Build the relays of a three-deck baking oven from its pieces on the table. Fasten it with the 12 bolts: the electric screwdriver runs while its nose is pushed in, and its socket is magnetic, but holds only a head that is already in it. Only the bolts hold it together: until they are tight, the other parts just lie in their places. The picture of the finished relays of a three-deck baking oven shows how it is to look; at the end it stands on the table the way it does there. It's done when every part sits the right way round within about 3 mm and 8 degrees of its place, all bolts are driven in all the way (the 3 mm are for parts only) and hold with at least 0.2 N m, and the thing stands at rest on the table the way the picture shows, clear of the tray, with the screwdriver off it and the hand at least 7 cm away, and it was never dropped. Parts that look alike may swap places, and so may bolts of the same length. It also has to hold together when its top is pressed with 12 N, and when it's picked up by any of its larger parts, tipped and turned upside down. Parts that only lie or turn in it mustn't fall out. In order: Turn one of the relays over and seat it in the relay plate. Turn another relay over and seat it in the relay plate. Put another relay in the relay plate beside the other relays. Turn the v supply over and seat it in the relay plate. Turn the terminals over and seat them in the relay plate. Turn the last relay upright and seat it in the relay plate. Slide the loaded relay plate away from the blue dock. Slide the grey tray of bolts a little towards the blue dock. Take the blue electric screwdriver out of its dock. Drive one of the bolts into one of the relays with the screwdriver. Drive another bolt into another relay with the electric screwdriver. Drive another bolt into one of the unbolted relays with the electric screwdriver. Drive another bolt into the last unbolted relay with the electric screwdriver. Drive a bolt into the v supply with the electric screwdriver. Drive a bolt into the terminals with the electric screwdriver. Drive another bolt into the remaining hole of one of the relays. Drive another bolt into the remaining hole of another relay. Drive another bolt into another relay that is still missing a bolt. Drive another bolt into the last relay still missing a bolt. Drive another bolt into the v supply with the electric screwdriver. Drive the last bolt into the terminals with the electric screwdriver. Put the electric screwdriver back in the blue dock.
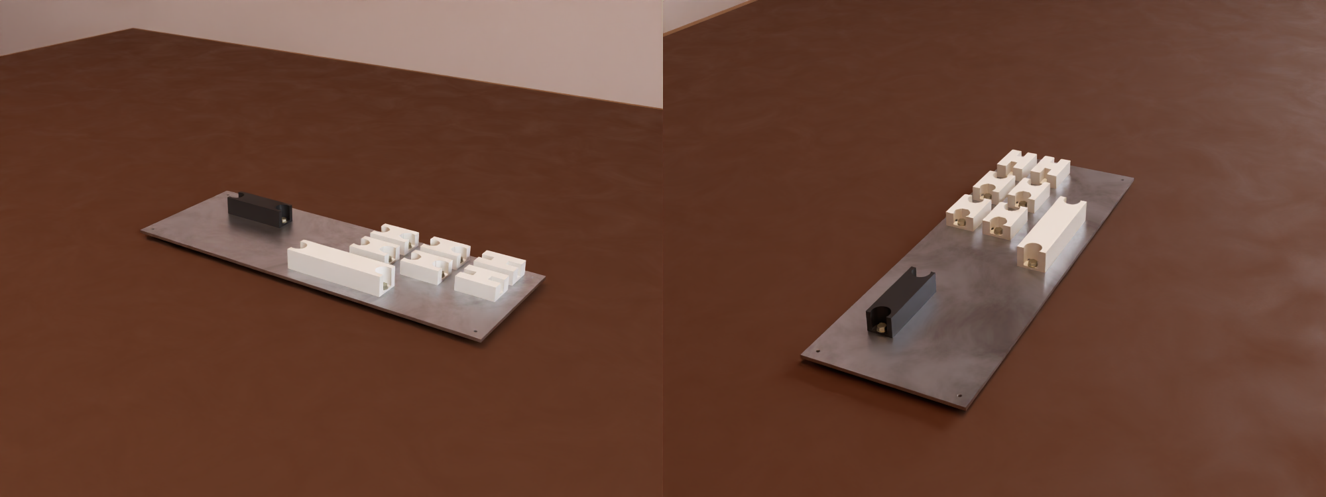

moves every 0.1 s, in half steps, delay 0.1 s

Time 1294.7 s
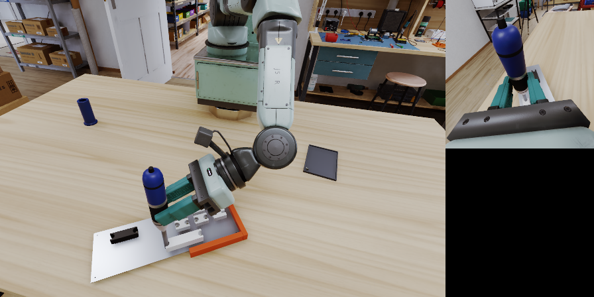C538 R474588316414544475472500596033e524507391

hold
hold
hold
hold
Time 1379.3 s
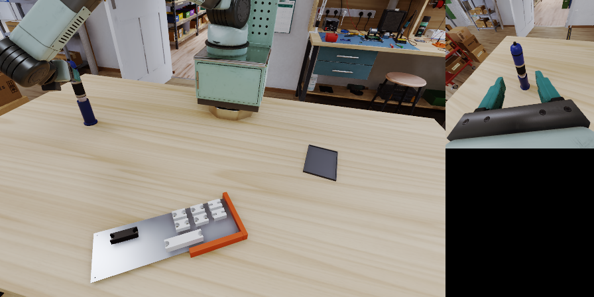C538 R385568419475546585596501528063e455496409

hold
hold
hold
hold
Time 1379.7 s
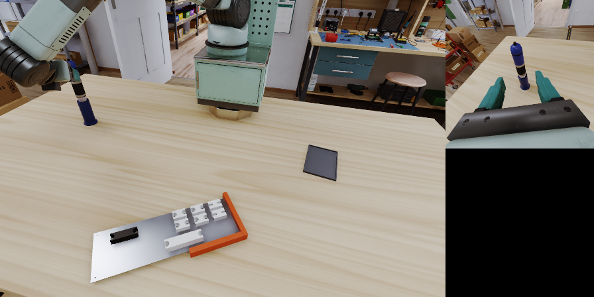C538 R385568419475546585596501528063e455496409

done
